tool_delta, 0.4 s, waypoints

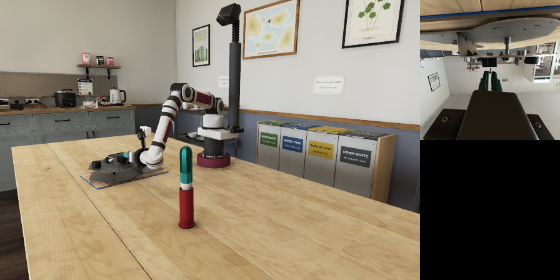R -342 276 1082, -62 14 77, -79 -12 -61, 6. Camera 377, 0 19 98, 100 -1 0

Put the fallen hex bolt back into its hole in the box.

R517495506493493483497
